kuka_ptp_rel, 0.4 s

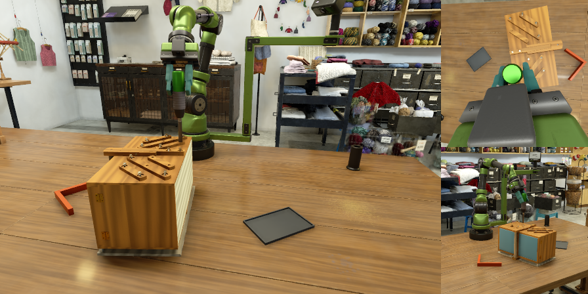R joints 35 -21 36 115 8 56 -34, 370 80 318, 56 12 -82, 20 -98 0, 35. Camera 1021 324 400, -93 -19 -33, -21 98 1

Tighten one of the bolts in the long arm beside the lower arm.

PTP_REL {A1 -0.06, A2 -0.26, A3 -0.77, A4 -2.60, A5 -1.59, A6 3.43, A7 -0.45}
GRIP(25.5)
